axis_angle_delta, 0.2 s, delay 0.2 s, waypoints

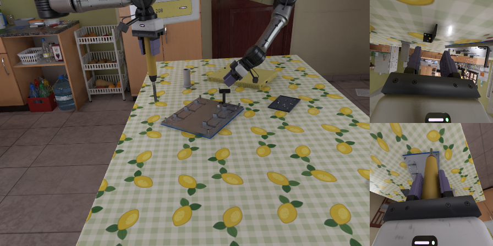R 479 -270 324, 0 0 -100, -84 -55 0, 31. L 293 174 64, -38 -61 -69, 85 -53 0, 44. Base. Camera 1434 -613 571, -80 38 -47, 46 89 -6

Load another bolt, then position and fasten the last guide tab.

right position: -0.1 0.0 0.2; rotation: 0.26 -0.05 0.96 0.7; gripper: 0.0
left position: 0.0 0.0 -1.0; rotation: -0.24 -0.90 -0.37 0.5; gripper: 1.6
base: -0.1 0.0 0.0
